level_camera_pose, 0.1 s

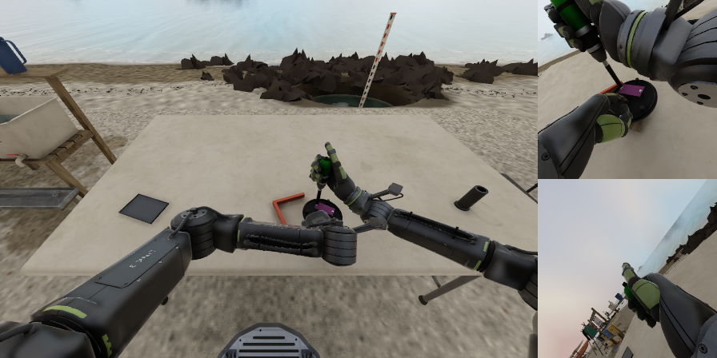R 104 345 385, -97 -22 -1, 3 -22 98, 0, tips 63 97 76, 21 44 89, 6 32 78, -11 29 73, -28 44 78. L 168 532 288, 25 97 8, 26 1 -97, 0, tips 32 -78 94, 29 -111 121, 6 -40 64, -10 -38 59, -22 -38 55. Base. Head 0 45. Camera 591, 0 71 71, 100 0 0
R526586346403478499503478598000t500500500i500500500m500500500r500500500l500500500 L542633322525597508526501403000t500500500i500500500m500500500r500500500l500500500 B500500500 E500500

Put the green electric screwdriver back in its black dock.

R526584346402478499503478598000t493502502i501501489m500504488r499505490l500498494 L542633322525597507526501403001t501499499i499503501m500499500l501500500
